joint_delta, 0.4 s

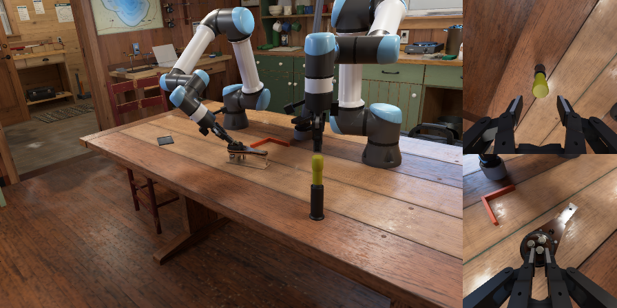R joints 12 19 105 94 60 -139, 442 -76 115, -53 40 -75, 60 80 0, 13. L joints -18 2 102 103 90 -79, 571 450 255, 0 0 -100, -87 -49 0, 56. Camera 1416 995 641, -63 -68 -38, -71 70 -8

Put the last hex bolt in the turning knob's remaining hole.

R500500500500500500515
